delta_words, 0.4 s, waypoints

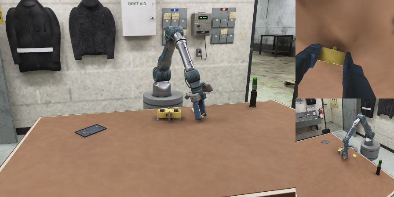R 334 522 1400, 28 95 -10, 61 -9 79, 57. Base. Camera 550, -1 28 96, 100 2 0

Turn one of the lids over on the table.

R left 8 up 2 away 6 tipnear 12 tipright 15 close 6 B500500500
